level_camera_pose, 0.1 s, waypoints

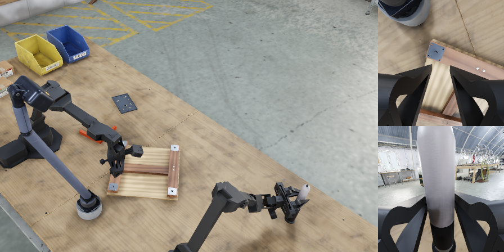R 599 1179 869, 98 0 18, 18 0 -98, 32. L -187 1227 970, -1 100 -1, -28 0 96, 28. Camera 1339, 7 69 72, 99 -10 0
R650795467598500518518500402032 L453807493499600499472500596028

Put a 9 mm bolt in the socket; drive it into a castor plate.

R650795467598500518518499402023 L458807500499600499468500595020
